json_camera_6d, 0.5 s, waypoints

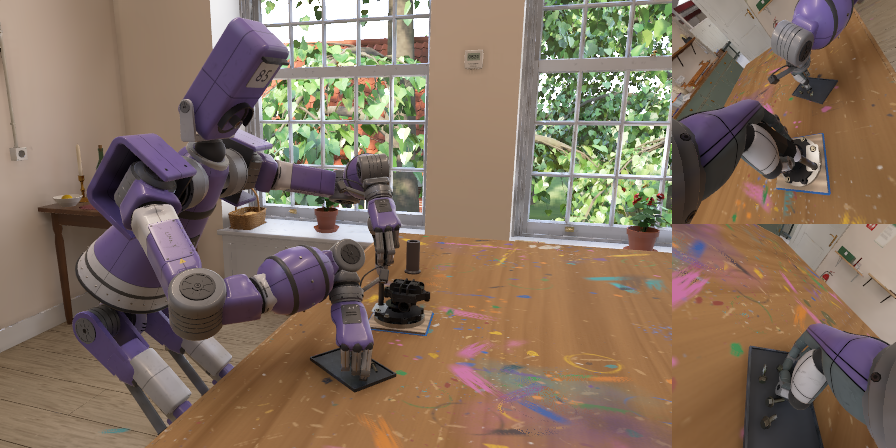R 44 282 985, 2 97 23, 12 23 -97, 0, tips 18 39 106, 19 54 107, 6 45 62, -10 43 56. L 105 80 1233, 7 97 24, -16 -22 96, 21, tips 14 -30 123, 23 -67 125, 5 -65 124, -10 -43 56. Base. Camera 1256, -1 -97 -22
{"right": {"position": [0.044, 0.282, 0.985], "rotation": [0.993, -0.043, 0.114, 0.120, 0.226, -0.967], "gripper": 0.000, "thumb": [0.018, 0.039, 0.106], "index": [0.019, 0.054, 0.107], "middle": [0.006, 0.045, 0.062], "ring": [-0.010, 0.043, 0.056]}, "left": {"position": [0.105, 0.080, 1.233], "rotation": [-0.984, 0.108, -0.144, -0.165, -0.223, 0.961], "gripper": 0.021, "thumb": [0.014, -0.030, 0.123], "index": [0.023, -0.067, 0.125], "middle": [0.005, -0.065, 0.124], "ring": [-0.010, -0.043, 0.056]}, "base": [0.000, 0.000, 0.000]}

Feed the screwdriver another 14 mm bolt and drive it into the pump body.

{"right": {"position": [0.044, 0.284, 0.984], "rotation": [0.991, -0.045, 0.124, 0.131, 0.225, -0.965], "gripper": 0.000, "thumb": [0.018, 0.042, 0.104], "index": [0.020, 0.048, 0.104], "middle": [0.006, 0.045, 0.062], "ring": [-0.010, 0.042, 0.056]}, "left": {"position": [0.105, 0.074, 1.232], "rotation": [-0.983, 0.108, -0.145, -0.166, -0.220, 0.961], "gripper": 0.006, "thumb": [0.021, -0.070, 0.102], "index": [0.020, -0.045, 0.117], "middle": [0.005, -0.049, 0.117], "ring": [-0.010, -0.042, 0.056]}, "base": [0.000, 0.000, 0.000]}
